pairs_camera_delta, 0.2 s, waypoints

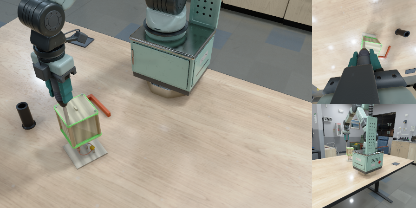R -246 -26 849, -2 72 69, -84 -38 38, 34. Camera 893, 1 -72 -70

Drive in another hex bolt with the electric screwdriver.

position x=+1 y=+7 z=+9 rotation rx=+0.7 ry=+0.2 rz=+0.0 grip=-34
